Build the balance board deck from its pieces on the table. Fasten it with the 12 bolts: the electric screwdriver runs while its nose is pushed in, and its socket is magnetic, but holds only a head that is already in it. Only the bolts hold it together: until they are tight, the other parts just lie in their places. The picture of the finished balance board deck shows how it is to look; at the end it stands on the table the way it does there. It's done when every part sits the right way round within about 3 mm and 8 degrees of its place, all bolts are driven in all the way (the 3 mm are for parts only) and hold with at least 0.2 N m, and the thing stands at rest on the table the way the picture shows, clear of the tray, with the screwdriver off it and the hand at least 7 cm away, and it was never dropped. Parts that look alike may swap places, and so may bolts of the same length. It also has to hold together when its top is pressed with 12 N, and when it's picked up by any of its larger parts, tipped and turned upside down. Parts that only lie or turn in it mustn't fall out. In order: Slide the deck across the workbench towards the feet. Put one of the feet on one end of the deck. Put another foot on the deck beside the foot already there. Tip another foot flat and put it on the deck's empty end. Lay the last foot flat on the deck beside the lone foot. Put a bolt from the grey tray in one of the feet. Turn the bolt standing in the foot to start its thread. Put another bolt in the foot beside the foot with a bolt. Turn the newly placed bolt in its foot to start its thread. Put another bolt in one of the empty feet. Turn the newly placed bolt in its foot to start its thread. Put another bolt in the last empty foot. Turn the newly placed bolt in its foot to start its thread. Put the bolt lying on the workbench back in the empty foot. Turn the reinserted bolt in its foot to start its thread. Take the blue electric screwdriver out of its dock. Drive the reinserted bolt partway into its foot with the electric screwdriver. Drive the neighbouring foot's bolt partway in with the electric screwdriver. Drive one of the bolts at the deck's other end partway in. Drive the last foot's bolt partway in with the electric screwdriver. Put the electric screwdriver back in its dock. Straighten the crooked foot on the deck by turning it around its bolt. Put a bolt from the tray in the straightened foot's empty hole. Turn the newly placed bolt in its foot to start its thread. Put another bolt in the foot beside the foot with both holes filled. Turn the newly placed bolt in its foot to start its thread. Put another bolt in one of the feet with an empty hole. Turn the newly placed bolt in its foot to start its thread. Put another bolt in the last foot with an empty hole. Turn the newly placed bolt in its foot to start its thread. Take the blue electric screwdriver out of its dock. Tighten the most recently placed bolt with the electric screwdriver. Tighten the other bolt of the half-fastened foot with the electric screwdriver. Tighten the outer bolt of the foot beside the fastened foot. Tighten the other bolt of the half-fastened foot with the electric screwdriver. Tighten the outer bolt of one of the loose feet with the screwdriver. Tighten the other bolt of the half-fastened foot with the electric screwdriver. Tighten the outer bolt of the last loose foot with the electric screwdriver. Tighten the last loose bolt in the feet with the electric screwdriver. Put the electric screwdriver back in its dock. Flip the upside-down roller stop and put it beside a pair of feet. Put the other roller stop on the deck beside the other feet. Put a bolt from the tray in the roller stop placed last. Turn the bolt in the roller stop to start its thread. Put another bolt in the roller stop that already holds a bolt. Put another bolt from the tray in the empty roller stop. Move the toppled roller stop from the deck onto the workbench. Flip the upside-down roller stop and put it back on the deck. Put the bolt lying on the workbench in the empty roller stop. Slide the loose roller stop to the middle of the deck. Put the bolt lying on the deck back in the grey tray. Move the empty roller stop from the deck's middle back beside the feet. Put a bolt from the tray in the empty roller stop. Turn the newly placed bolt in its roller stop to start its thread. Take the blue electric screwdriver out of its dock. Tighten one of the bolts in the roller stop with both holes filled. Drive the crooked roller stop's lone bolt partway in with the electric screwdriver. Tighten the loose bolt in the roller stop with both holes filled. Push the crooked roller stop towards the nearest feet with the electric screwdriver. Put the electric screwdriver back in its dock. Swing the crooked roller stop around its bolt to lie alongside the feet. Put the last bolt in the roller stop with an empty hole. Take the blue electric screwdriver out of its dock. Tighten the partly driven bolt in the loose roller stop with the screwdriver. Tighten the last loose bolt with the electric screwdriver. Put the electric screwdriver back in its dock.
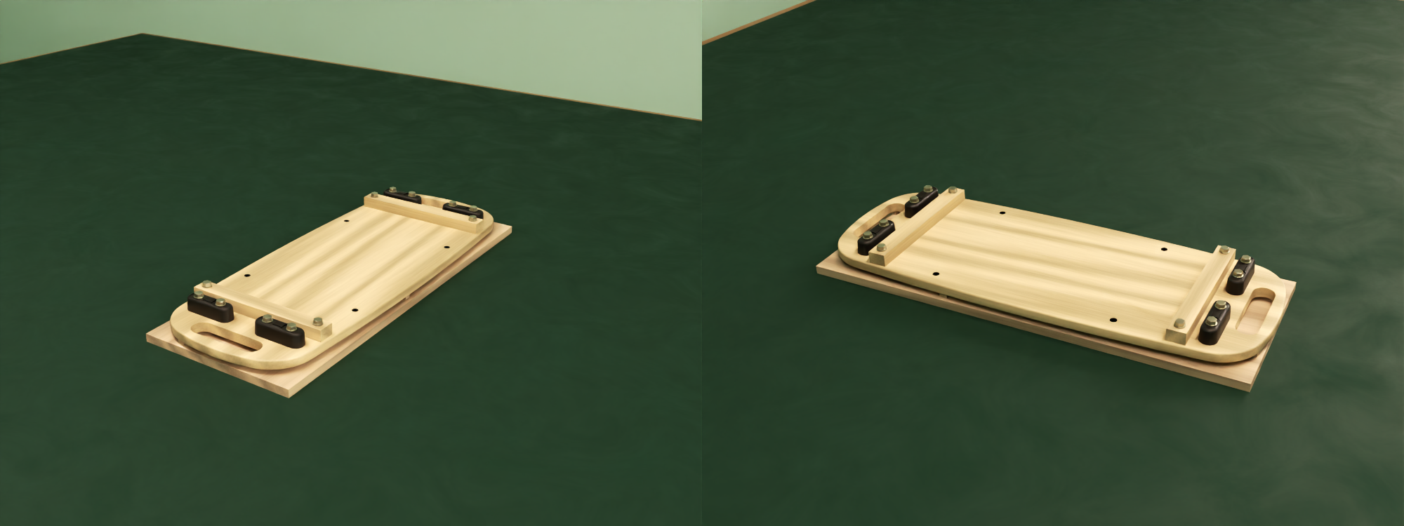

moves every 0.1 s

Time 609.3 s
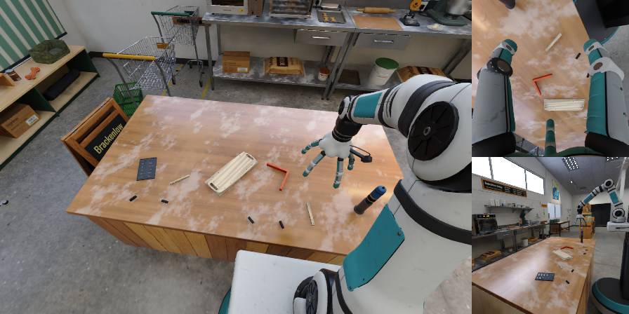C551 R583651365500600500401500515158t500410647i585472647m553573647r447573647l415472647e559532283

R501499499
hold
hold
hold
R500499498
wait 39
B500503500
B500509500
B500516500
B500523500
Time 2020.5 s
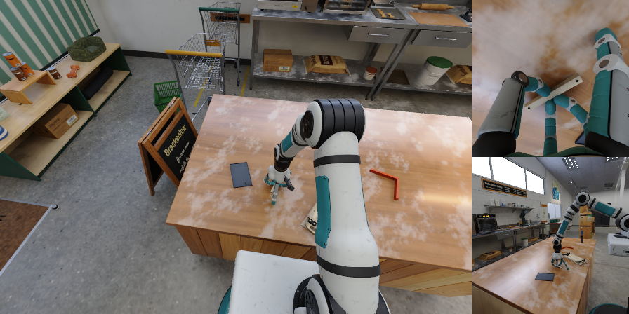C551 R550720384501600501414501551011t500487632i599468640m508512632r492512632l400468640e550570330

R501478499i493502504r501495497
R501476499i493502504
R501478499i493502503
R501483499t500504498
R501488500i497501501
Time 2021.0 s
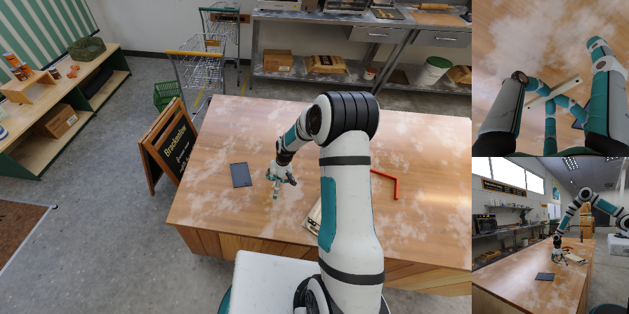C551 R550709384501600501414500551011t500487632i589471645m508512632r492511632l401468640e550563325

R501494499
Rm500496497
R501499499
hold
hold
hold
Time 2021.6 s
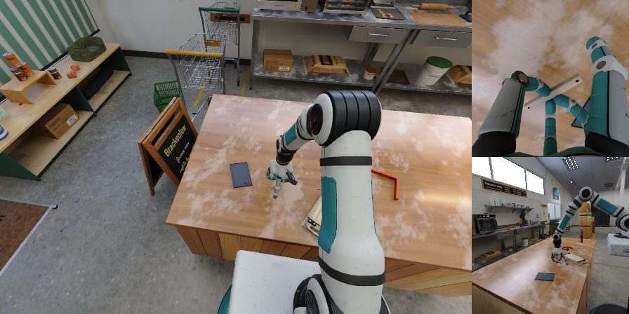C551 R550708384501600501414500551011t500487633i589471645m508512632r492511632l401468640e550562324

B500494500
B499480500
B498465500
B497457500
R502499499500500501500m500496498 B497459499
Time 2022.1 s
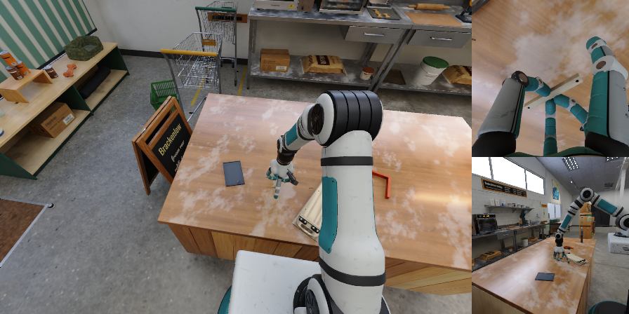C551 R551708383501600501414500551011t500487633i589471645m508512632r492511632l401468640e554562323

B498471499
hold
hold
hold
hold
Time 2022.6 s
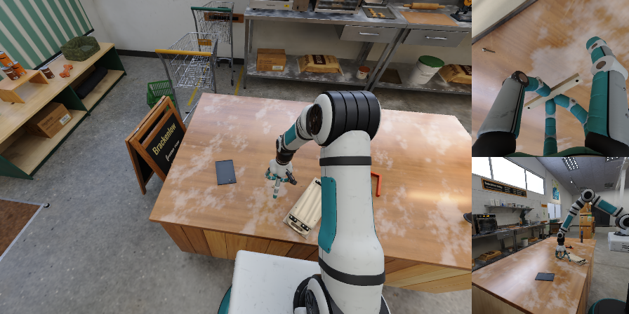C551 R550708384500600500414500551011t500487633i589471645m508512632r492511632l401468640e551562324

R503498498
hold
hold
hold
hold
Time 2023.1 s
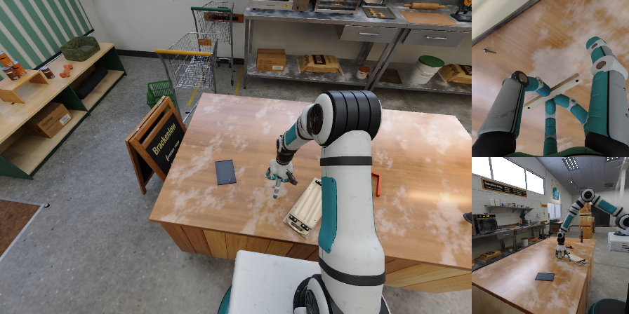C551 R550708384500600500414500551011t500487633i589471645m508512632r492511632l401468640e550562324

hold
hold
R504499499500497500500
R520499496500483500500
R538499494500467500500
R547499493500460500500
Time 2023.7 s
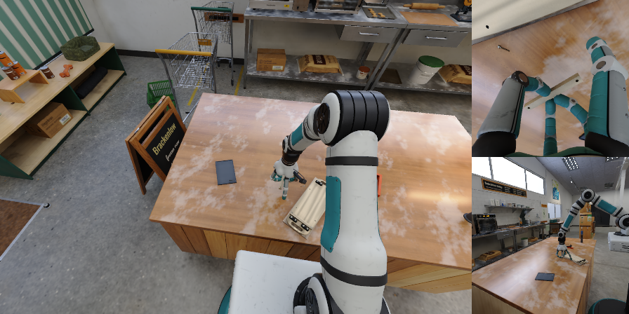C551 R558708383500600500404500528011t500487633i589471645m508512632r492511632l401468640e555562324

R548499493500458500500
R547500493500458500500
R546500493500458500500r500495497
R547500493500458500500
R547500492500460499500
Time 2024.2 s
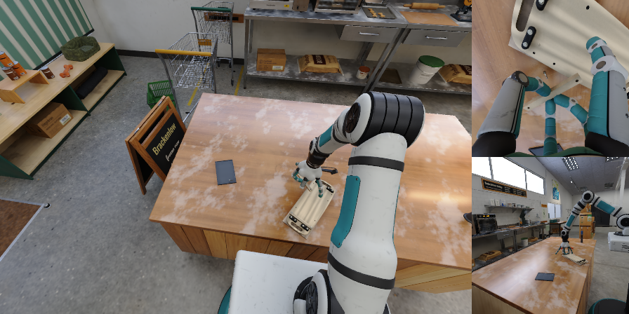C551 R583708379499600500412499452011t500487633i589471645m508512632r492511632l401468640e569562322

R544502492500469499500
R539505493500478500500
R532508494500488500500m501496498
R526509496
R517506497
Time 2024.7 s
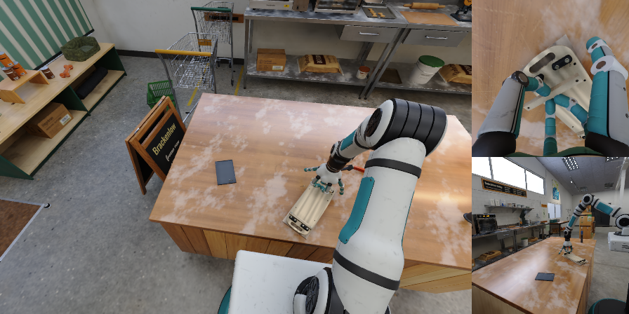C551 R602712377499600500434500424011t500487633i589471645m508511632r492511632l401468640e579566322

R510503498
R504501499
R501500499
hold
hold
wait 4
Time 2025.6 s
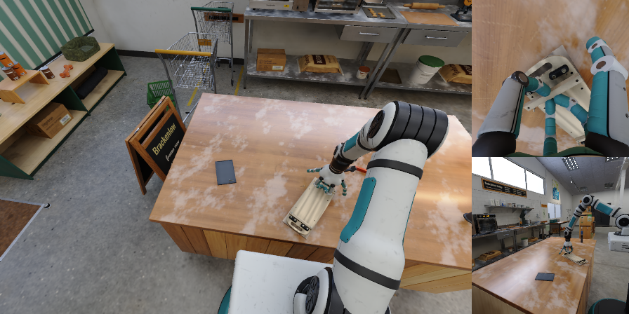C551 R605713376500600500434500425011t500487633i589471645m508511632r492511632l401468640e581567322

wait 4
R500500499
R499505499
R499510499500499500500
R499510499
R500507499m501496499
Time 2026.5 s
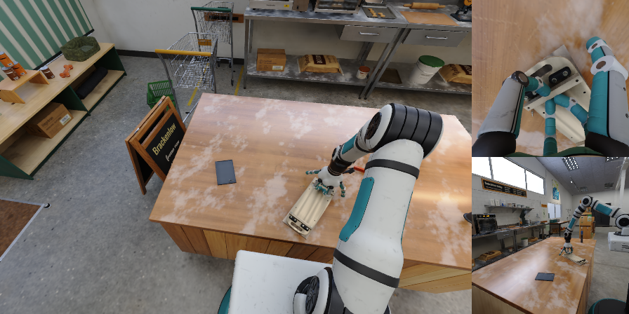C551 R605717376500600500435500424011t500487633i589471645m508511632r492511632l401468640e581570323

hold
R500500499
Rm500496498
hold
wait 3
R500499498501500499500
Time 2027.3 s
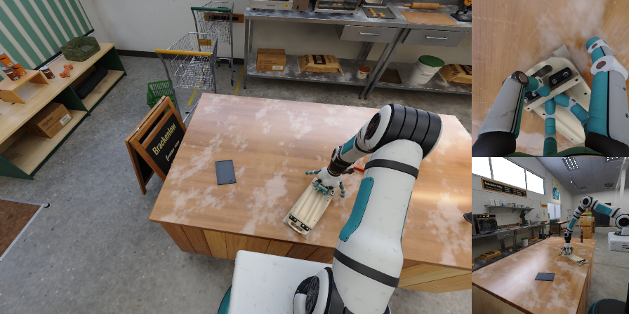C551 R605717376500600500435500424011t500487633i589471645m509511633r492511632l401468640e581570324

hold
R499499499500500500500
hold
hold
hold
R500500499
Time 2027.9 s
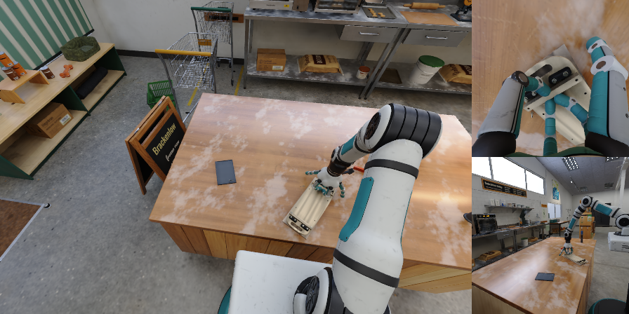C551 R604717376500600500435500424011t500487633i589471645m509511633r492511632l401468640e581570324

R500501499
R500502499
R501502499m499496498
R501502499
Rm497498497r503498498
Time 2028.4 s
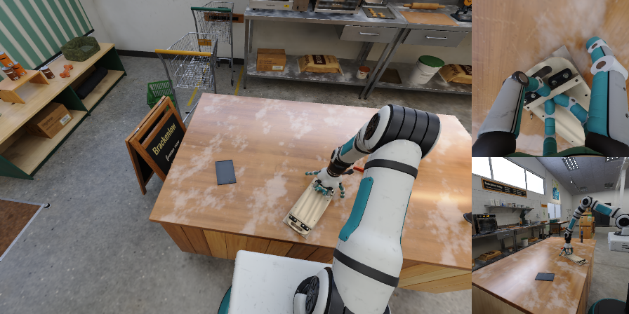C551 R605719376500600500435501424010t500487633i589471645m508510632r491510632l401468640e581571324

Rm497498498
Rt500504497m498498498
hold
hold
Ri501500500r501497499
Rt500501498i507498497m500499499r499499499l496499497
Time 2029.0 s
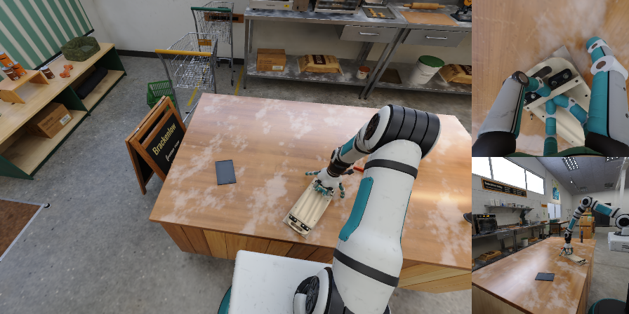C551 R605719376500600500435501424009t500487632i589471645m507511632r494511631l401468640e581571324

Rt500497500i516495491m503502500r497503501
Rt500494500i518494489m504504500r495505501l490497491
Rt500494501i515495489m504505501
Ri510497491l491497492
R500497499m501502501
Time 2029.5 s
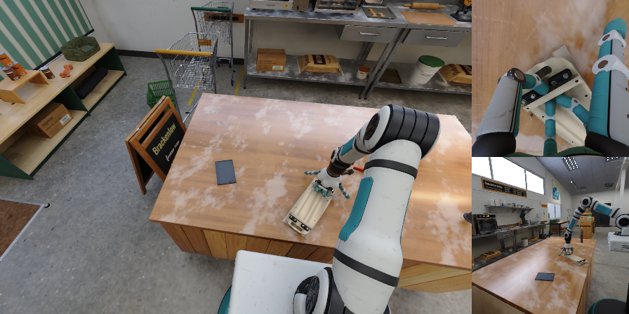C551 R605719376500600500435500424021t500482632i608465634m511515632r489515632l395466636e581571324

R499492499i502499498l495498495
R499487499500501500500t500498500m501502500r499502500
R500485499500504500500t500497500m502502500r498502500
R501486499500510500500
R501488500500523501500
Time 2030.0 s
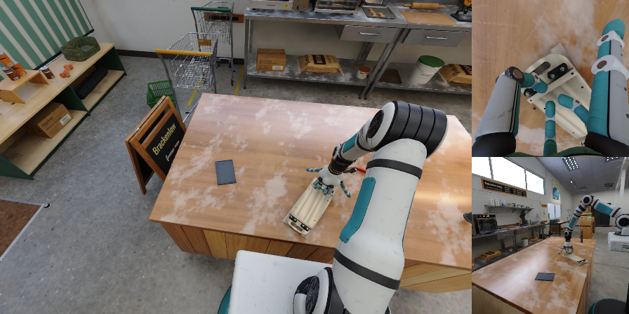C551 R604714376500600500431501427026t500479633i607465634m512517632r488517632l394466636e580567322

R502490502500534500500
R502491502500538500500
R501491502500538500500
R501492502500534500500
R501493502500529500500
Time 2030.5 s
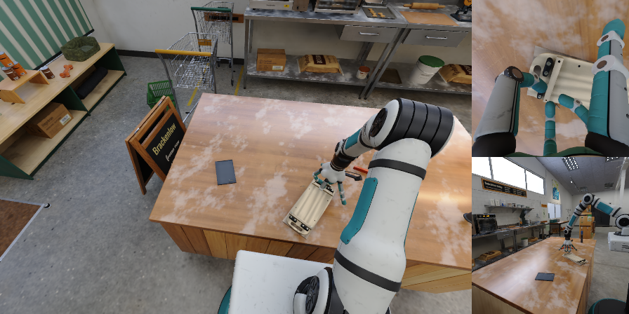C551 R605709377500600500401500487027t500478633i607465634m513517633r487517632l395466636e580565320

R501495501500521500500
R501497500500512500500
R500499499500505500500
R500499499
hold
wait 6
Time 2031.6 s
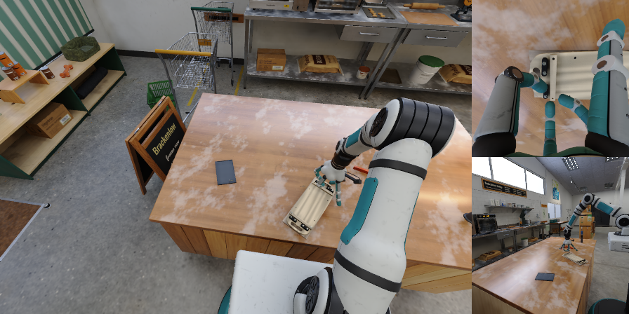C551 R605707378500600500400500509027t500478633i607465634m513517633r487517632l395466636e580564320

hold
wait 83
R493500502
R479501508
R467502513
R463502515
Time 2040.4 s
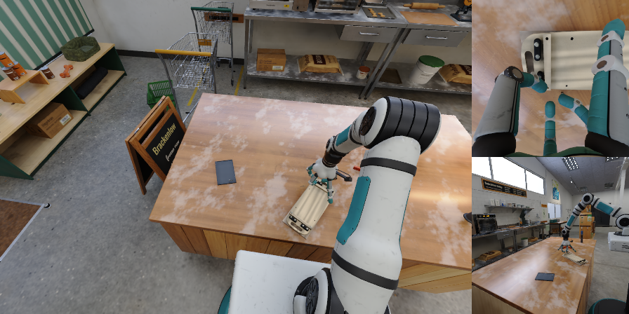C551 R595708382500600500400500509027t500478633i607465634m513517633r487517632l395466636e575565322

R467502513
R473504509
R481505506
R488503504
R494501502
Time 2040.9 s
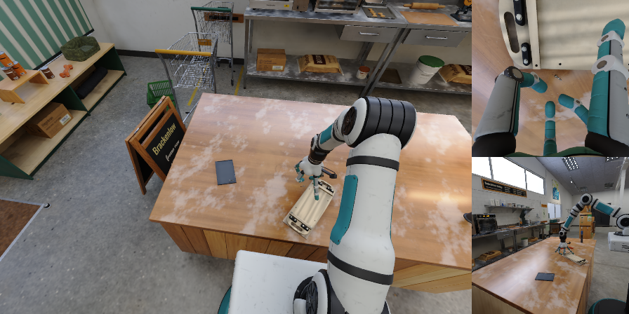C551 R585710386501600500400501509027t500478633i607465634m513517633r487517632l395466636e569567326

hold
hold
R500499499
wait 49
Rt500501501i502500499m500500499r500500499l501501501
Rt500507507i472509511m500501493r498503497l526508509
Rt500513512i438520502m501502485r499502485l560520500
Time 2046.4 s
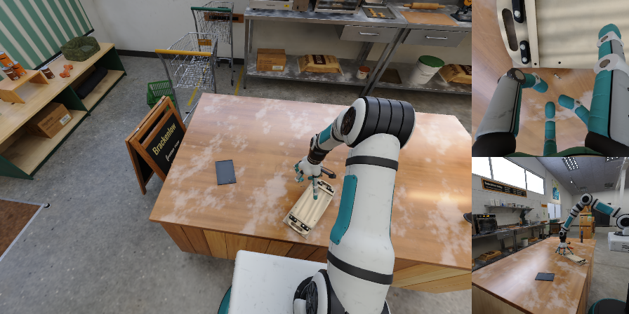C551 R584711386500600500400500509026t500482637i594469642m513517629r486518630l408470644e568567326

Rt500518512i425524478m501502482r498503480l572523475
Rt500513508i446518467m501501483r499502481l553517465
Rt500510502i475508472m502503490
Rm503504495r498503495
Rt500504499i498501495l502501495
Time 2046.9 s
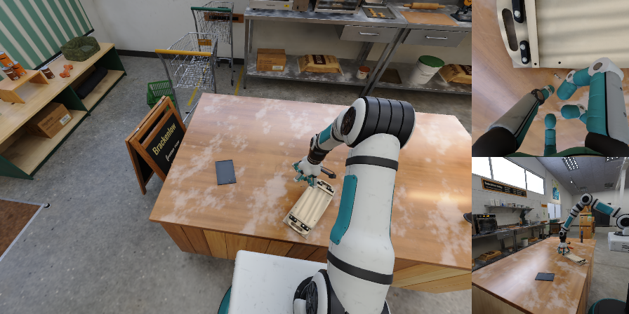C551 R584711386500600500400500509019t500499647i527491612m515521609r485521608l473491612e568567326

Ri499500496l501501496
hold
hold
Ri500500499
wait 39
R501499499500505500500
R501498497500521500500
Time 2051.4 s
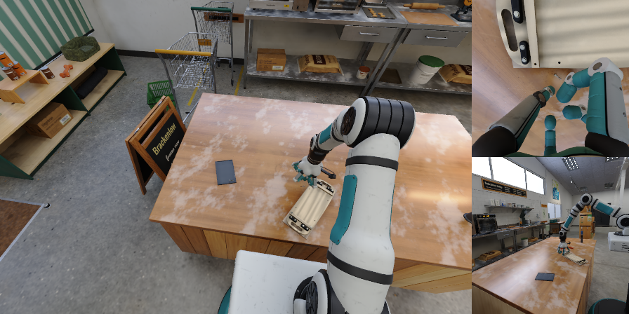C551 R584711386500600500401500511021t500500647i526491608m516522609r484522608l474492608e568567326

R501498496500537500500
R501498496501545500500
R501498496501546500500
R501498496500546500500
R501499495500546500500
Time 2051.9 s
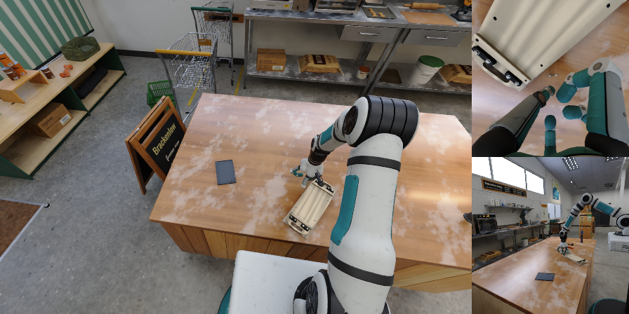C551 R584710385501600500438500578021t500500647i526491608m516522609r484522608l474492608e569566325

R501499495500546500500
R501498496500546500500
R501498496500546500500
R500498496500546500500
R500498496501546500500
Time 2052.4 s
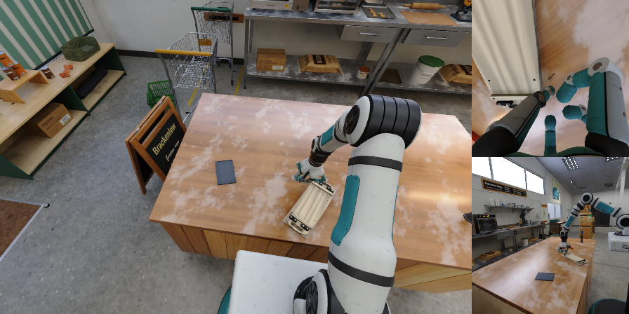C551 R584710383501600500519500598021t500500647i526491608m516522609r484522608l474492608e569565324

R501498496501546500500
R501498496500546501500
R501499496500546501500
R501499496500547500500
R500499496500547500500
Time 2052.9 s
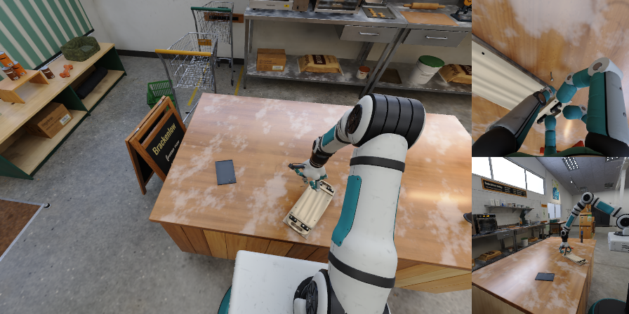C551 R585709381500600500587500549021t500500647i526491608m516522609r484522608l474492608e569564323

R500498496500546500500
R500498495500546500500
R501499495500546500500
R501499495500545500500
R500500496500543500500
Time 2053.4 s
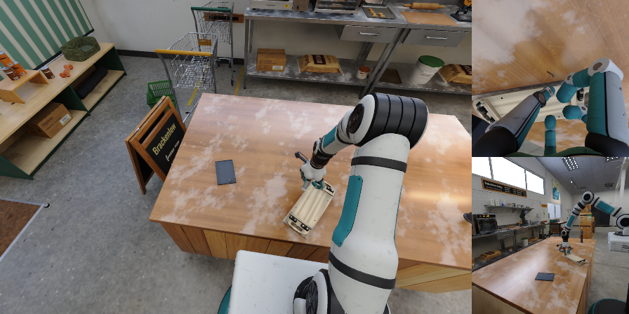C551 R585709379500600500594500465021t500500647i526491608m516522609r484522608l474492608e569563323

R500502497500537500500
R501508498500522500500
R501513499501508500500
R500514499
R499512498500500500500
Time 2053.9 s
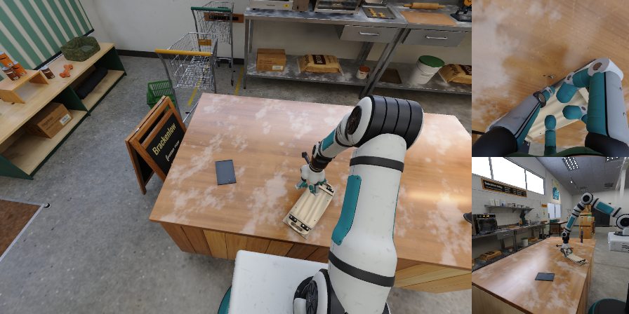C551 R585714378500600500575500434021t500500647i526491608m516522609r484522608l474492608e570566325

R500510498
R500508498
R500507499
R500506499
hold
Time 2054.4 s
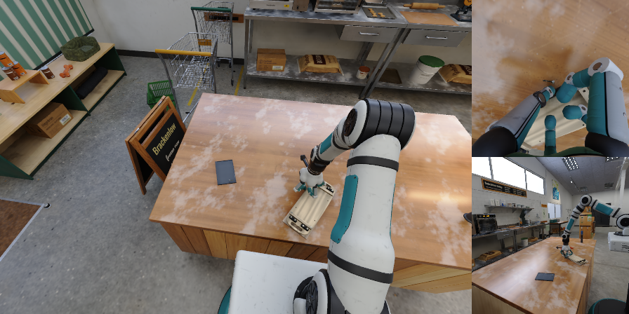C551 R584719378500600500575500434021t500501647i526491608m516522609r484522608l474492608e570569327

R501500500t500499500
hold
hold
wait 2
R501500501
R501500503
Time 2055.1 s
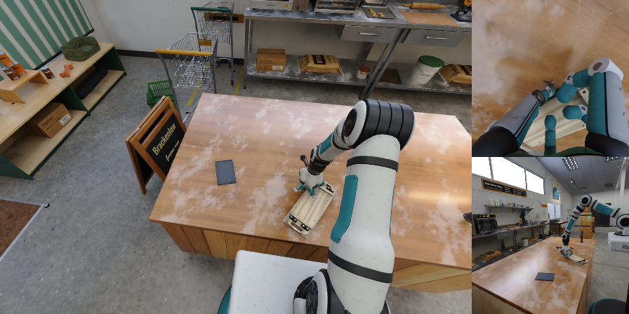C551 R584719378500600500575500434021t500501646i526491608m516522609r484522608l474492608e571570327

R501500505t500498501
R501500505
R501499505
R500499505
R499499505t500498501
